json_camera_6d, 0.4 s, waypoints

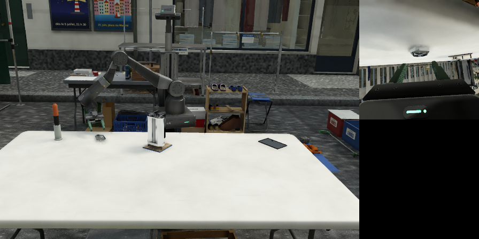R -521 57 2067, 36 70 -61, 91 -11 41, 68. Base. Camera 1518, 2 -95 -31
{"arm": {"position": [-0.521, 0.057, 2.067], "rotation": [-0.216, 0.704, 0.677, 0.906, -0.114, 0.408], "gripper": 0.068}, "base": [0.000, 0.000, 0.000]}

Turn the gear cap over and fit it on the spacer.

{"arm": {"position": [-0.508, 0.099, 2.061], "rotation": [-0.212, 0.709, 0.672, 0.909, -0.108, 0.402], "gripper": 0.068}, "base": [0.000, 0.000, 0.000]}
